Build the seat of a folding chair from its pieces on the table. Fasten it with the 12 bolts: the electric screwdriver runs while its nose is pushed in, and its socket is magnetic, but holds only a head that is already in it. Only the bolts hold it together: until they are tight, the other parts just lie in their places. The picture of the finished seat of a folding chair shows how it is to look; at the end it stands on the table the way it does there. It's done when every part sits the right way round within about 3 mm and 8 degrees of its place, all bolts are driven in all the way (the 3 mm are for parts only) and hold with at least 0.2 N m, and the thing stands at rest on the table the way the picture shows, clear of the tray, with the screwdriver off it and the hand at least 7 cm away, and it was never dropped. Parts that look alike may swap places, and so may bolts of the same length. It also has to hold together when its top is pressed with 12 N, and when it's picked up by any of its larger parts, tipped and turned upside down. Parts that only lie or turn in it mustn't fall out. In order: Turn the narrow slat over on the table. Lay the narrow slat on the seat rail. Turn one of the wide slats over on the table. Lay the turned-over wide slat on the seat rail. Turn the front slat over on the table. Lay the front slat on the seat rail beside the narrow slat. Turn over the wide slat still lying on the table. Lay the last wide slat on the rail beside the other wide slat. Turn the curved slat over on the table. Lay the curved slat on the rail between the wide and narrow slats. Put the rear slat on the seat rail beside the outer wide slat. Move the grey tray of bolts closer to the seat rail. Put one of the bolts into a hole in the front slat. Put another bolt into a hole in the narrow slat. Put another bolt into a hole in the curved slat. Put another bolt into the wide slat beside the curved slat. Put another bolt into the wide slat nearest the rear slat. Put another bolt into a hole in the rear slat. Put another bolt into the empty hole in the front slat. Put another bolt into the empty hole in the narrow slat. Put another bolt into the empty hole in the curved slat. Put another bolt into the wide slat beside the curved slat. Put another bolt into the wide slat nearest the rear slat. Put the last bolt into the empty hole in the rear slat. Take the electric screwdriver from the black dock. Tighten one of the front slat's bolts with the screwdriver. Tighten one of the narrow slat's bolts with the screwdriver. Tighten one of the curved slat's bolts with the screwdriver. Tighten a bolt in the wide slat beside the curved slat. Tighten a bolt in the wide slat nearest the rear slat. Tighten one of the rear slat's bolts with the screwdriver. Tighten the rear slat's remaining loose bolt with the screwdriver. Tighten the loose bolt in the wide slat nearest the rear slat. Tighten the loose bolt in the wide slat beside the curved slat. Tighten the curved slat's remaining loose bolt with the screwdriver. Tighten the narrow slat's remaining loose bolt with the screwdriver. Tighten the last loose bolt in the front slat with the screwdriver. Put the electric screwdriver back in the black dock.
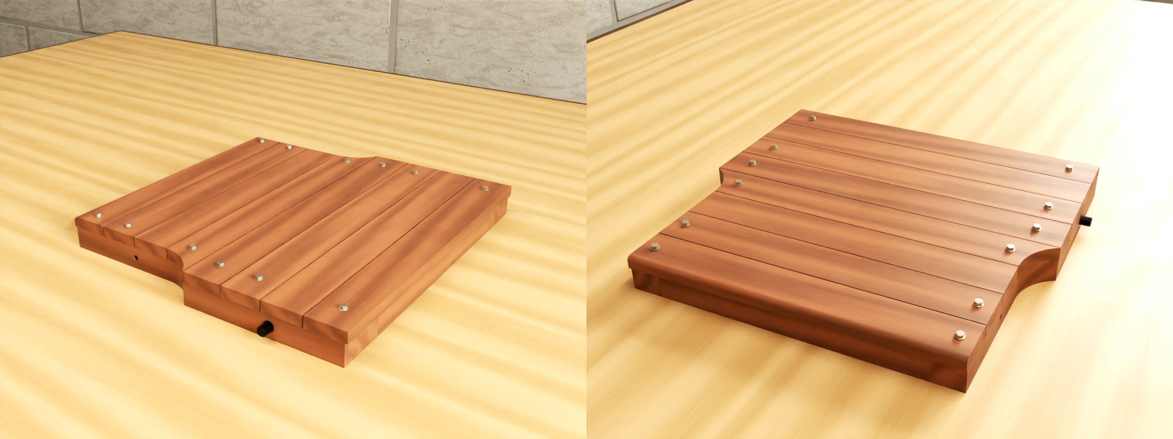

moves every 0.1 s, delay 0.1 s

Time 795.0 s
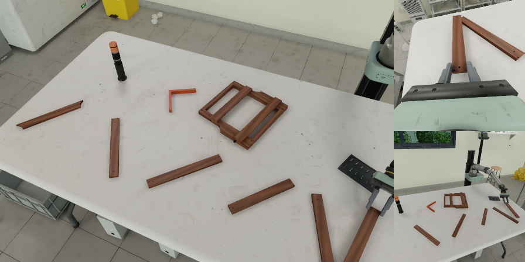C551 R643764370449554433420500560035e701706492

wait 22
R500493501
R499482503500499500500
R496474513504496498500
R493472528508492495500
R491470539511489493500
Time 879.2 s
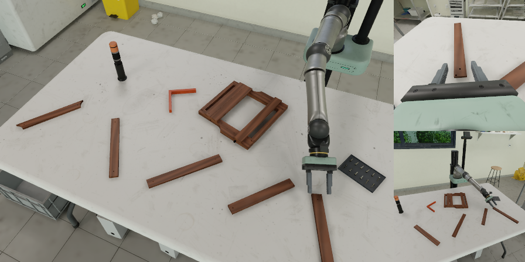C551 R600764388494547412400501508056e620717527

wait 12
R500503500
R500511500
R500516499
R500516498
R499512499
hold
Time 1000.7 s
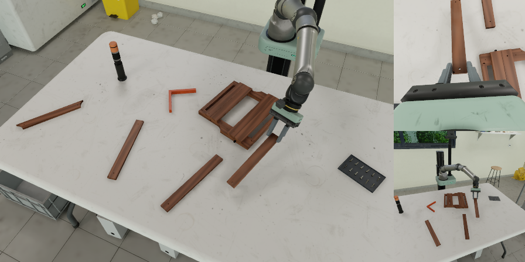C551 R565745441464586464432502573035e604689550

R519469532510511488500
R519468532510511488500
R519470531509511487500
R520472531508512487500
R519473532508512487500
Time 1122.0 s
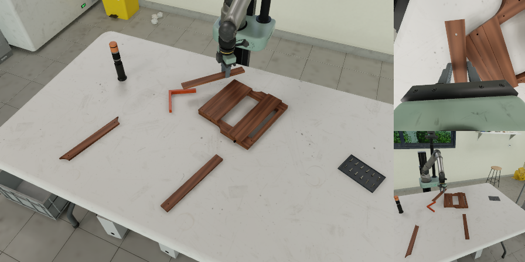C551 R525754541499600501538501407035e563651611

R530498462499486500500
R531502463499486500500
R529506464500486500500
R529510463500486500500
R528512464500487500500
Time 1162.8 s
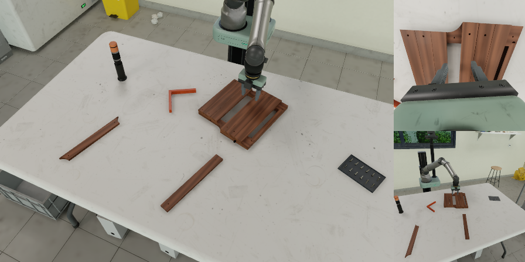C551 R549759510502600506585501447056e565672592

R478497516506483497500
R476497517506483498500
R475497517506482498500e489497500
R473497517506482499500
R471498517507482499500
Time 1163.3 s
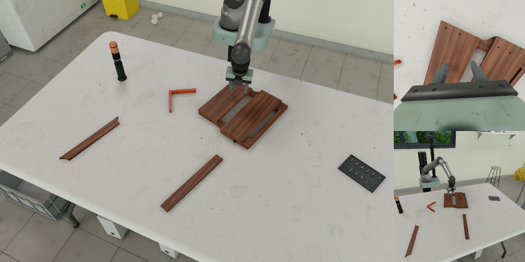C551 R536758519502599517598501479056e557669592

R468498516507483499500
R467499514506483500500
R466499515506482501500
R464499515506482501500
R463499514506482501500
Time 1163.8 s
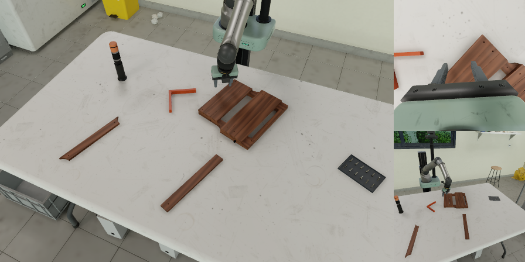C551 R518757527495596528599501514056e549668591

R462499513506482502500
R461500511506483502500e491504496
R460501509506483502500
R458500507506482503500
R457499505505482504500
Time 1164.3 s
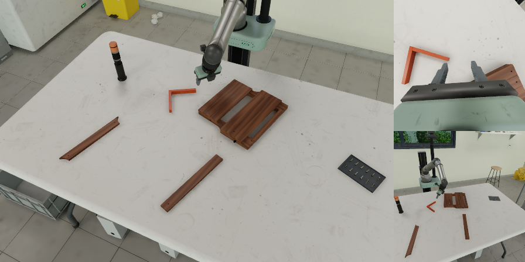C551 R497757533481592535589501546056e543669590

R457500503505483504500
R458499501505483504500
R456499499505482505500
R456499498504482505500
R456500497504482505500
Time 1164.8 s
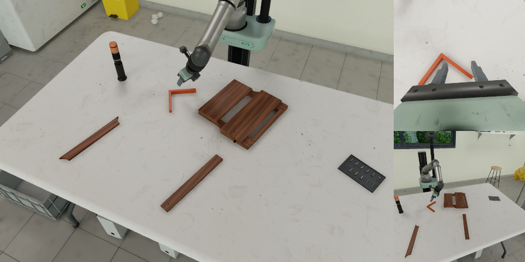C551 R475756534464587535571501571056e535672588

R455499495503482505500
R456499491503482506500
R457500489503482506500e490510496
R459501487502482506500
R460500485501482506500
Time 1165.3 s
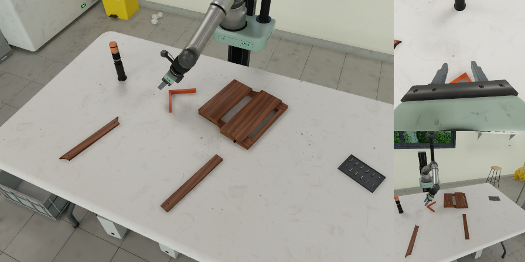C551 R451756530446580525542500591056e528677587

R461501484501482506500
R462501482501482507500
R463502481501482507500
R464502480500482506500
R465501479499482506500
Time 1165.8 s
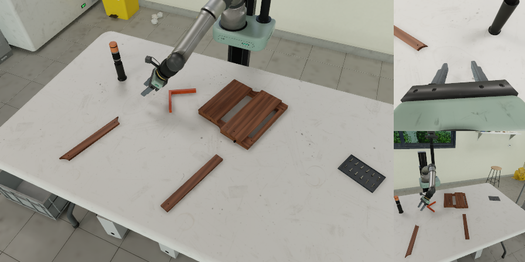C551 R427757520431572504506500600056e520682585

R468500477499482506500
R472501475498482506500
R474502474498482506500
R475501474498482507500
R477502473497482506500
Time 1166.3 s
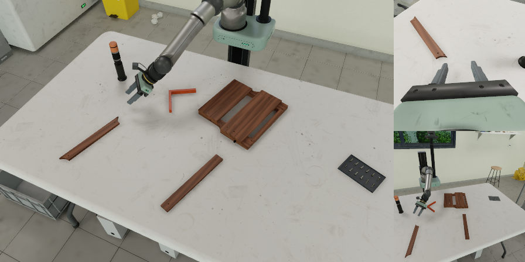C551 R411758507426564479473500596056e510689586

R481502473496482505500
R483503474496482505500
R486505473496481506500
R487505473496481505500
R489505474496482504500
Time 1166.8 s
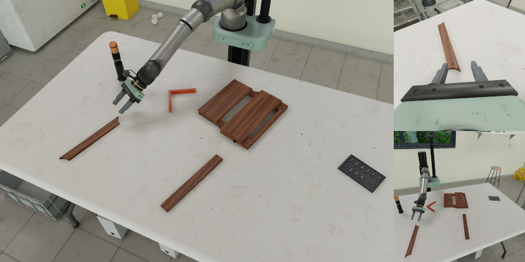C551 R401759495430555454445500583056e497698588

R490505478495484504500
R494508485496489503500
R497509492498494502500
R500506496
R500502498
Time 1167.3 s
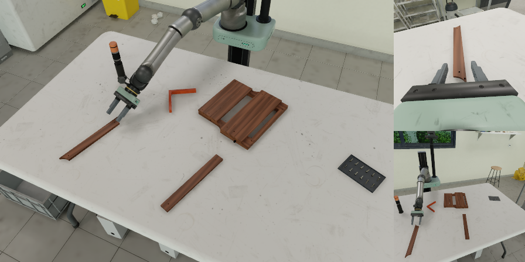C551 R397763485441548435426500567056e485711593

hold
hold
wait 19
R500501500
R500508499
R500516498
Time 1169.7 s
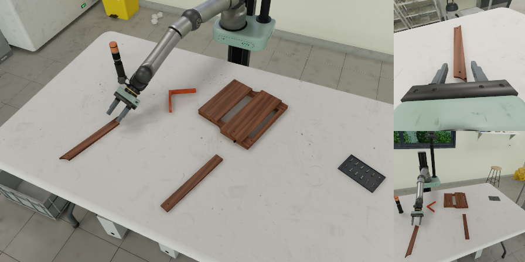C551 R397764485441547435426500567056e485712593

R499518498
R499514499
R499508500
R500503500499499500500
hold
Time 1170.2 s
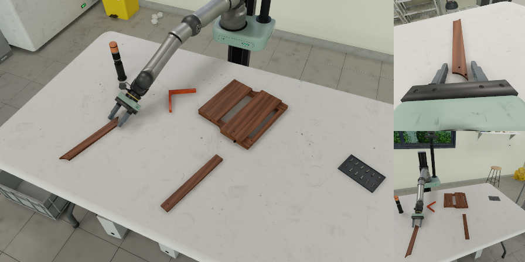C551 R397771484441548435426500567056e484720592

hold
hold
R500500500500500500466
hold
hold
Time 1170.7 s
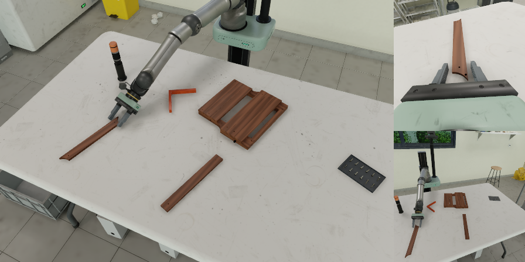C551 R397771484441547434426501567039e484719592

hold
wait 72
R500497500
R501488501501501499500
R504477503502502498500
R511468510504504496500
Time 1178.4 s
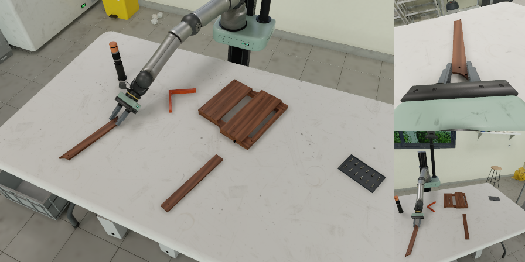C551 R397769484441548435426501567035e484717592

R517462516506506493500
R521458520508508491500
R522459521509509490500
R525460521509510489500
R526462522509510488500
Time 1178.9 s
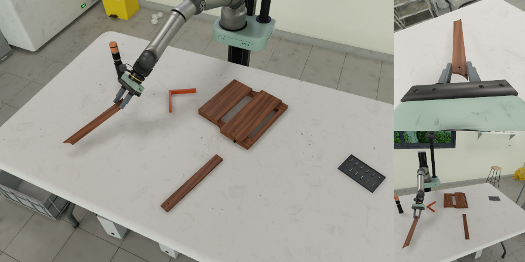C551 R406749493441563449435501576035e490691596

R527465523509510488500e515472506
R529466524508511487500
R530467524508511486500
R529468525508511486500
R529469524507510486500
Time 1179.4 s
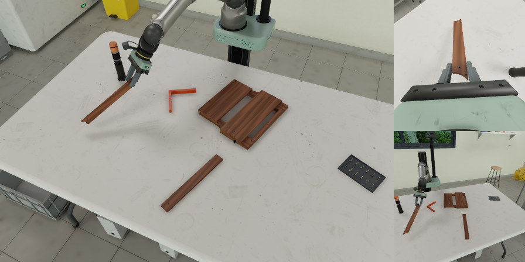C551 R421729506451582471452501588035e497676600

R529470524506510486500
R528471525506511485500
R528473524505511485500
R529475523504511485500
R530477523504511484500
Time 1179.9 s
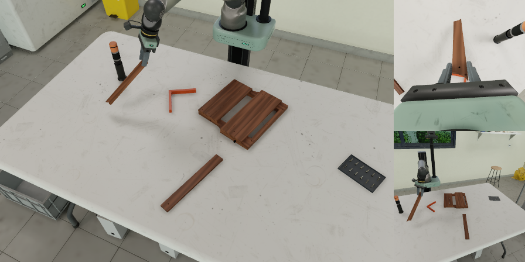C551 R435714518469594488468501595035e499671602

R530479523504511484500
R530480522503510484500
R530483522502510484500
R530488522502511484500
R531490521501511484500
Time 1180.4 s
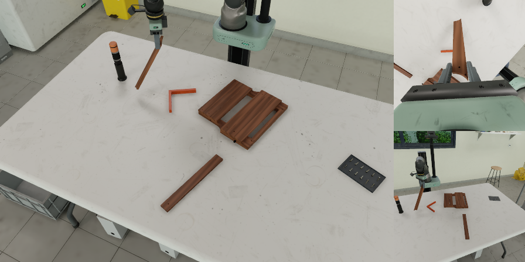C551 R452702530496600498488501599035e499665607

R532493521500511484500
R531496521499511484500
R531499522499511484500
R530501521498511484500
R529502520497511485500
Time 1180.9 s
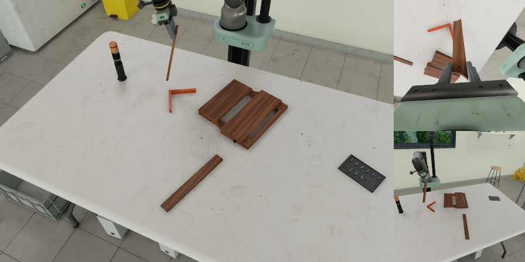C551 R470698543528596496512501599035e501652622

R528503519497510485500
R529505518496510484500
R528510519496511485500
R527512520495511486500
R522513519495510486500
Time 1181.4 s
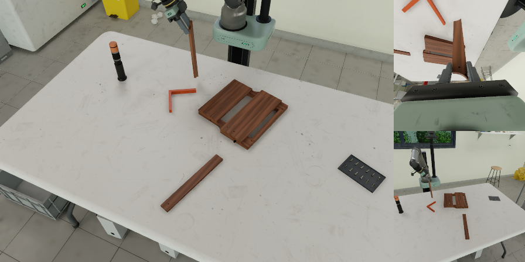C551 R486701554552584482532501595035e507641638

R511513520496508488500
R491511519
R473508517500501500500
R466507516502500503500
R466508516502500503500
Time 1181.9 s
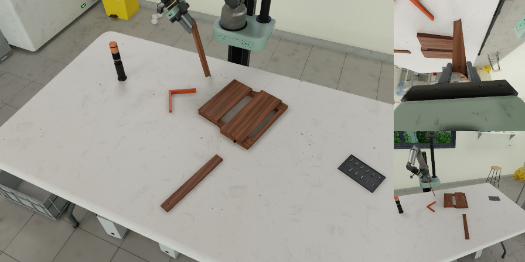C551 R489706564561574471542500591035e509638646

R466509516502500504500
R466510515502500505500
R466512515503500506500
R467514515502500505500
R468517515502500504500
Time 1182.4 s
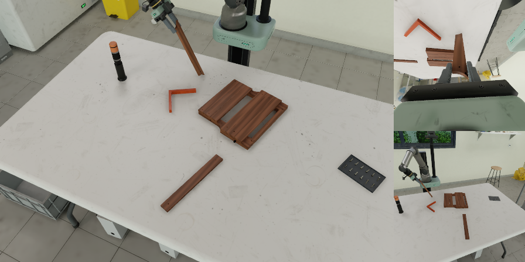C551 R468712573556579474542500591036e501642645

R469519514502500505500
R470521514502500505500
R472522514502500505500
R473524514502500505500
R474526514502500505500
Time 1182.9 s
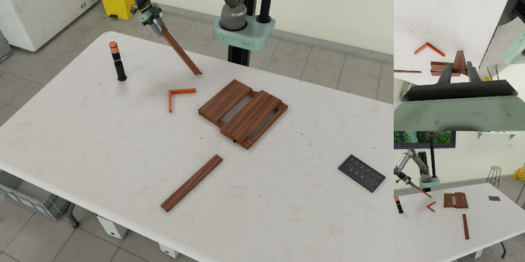C551 R451723580550583477542500591036e492647644

R476528512502500505500
R478531509502500505500
R480532508502500504500
R481534509502501504500
R484536508502500504500
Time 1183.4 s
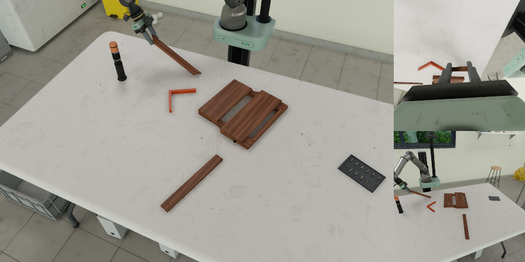C551 R438739587544587479542500591036e483654643

R487536507502500504500
R490532505502500504500
R492526504501500504500
R494521502501500503500
R496518502502500503500
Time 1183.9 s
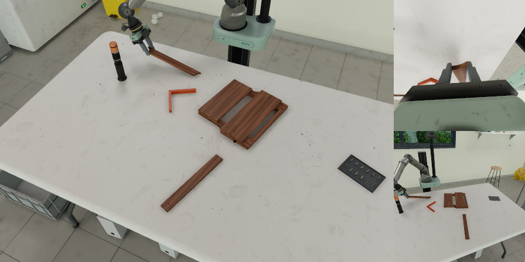C551 R431756590538590482542500591036e477661641

R497518501502500503500
R498518501501500503500
R498518501
R499517501501500502500e498506494
R500515500
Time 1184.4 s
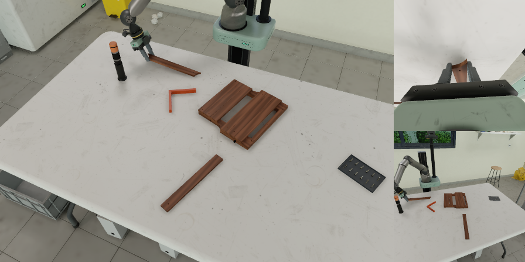C551 R430766591535592483542500591036e474664640

R500512500
hold
R500502500
R500500500
hold
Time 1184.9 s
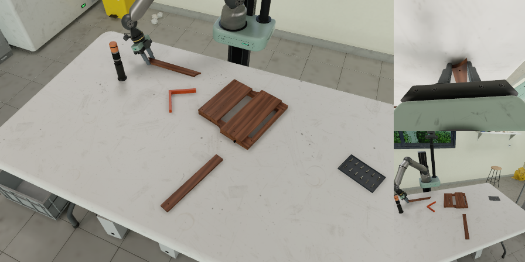C551 R430772591534593484542500591035e473666638

hold
hold
hold
R500500500500500500519
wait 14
R499494500
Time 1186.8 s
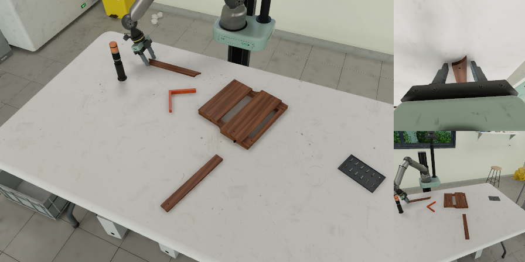C551 R430772591534593484542500591054e473666638

R500487500
R505485498501500503500
R510487495503500507505
R517489492506499512500
R521491489507499515500
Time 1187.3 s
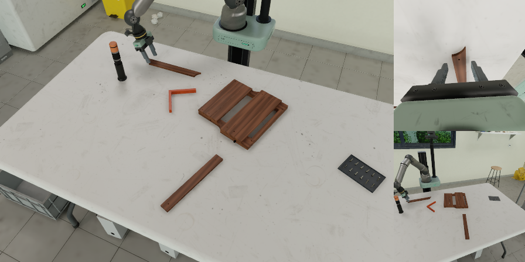C551 R433765590527595487542500591059e478661638

R523491488507500516497
R523492489508500516500
R518498492506499512500
R510505495503499507500
R503507498
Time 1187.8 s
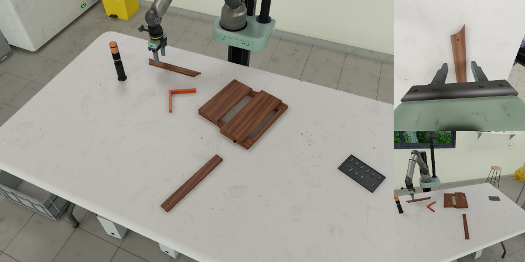C551 R444763584501600498541501591056e497649632

hold
hold
hold
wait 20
R501504500501501500500
R502512501
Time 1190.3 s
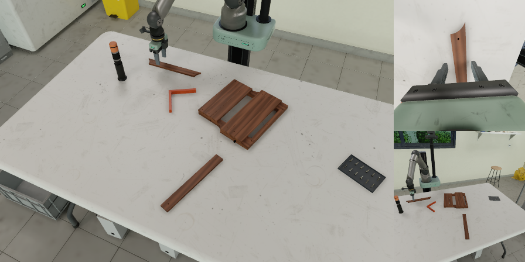C551 R444764584500600499541501591056e498649630

R503517501
R502516501
R501511500
R500505500
R500501500
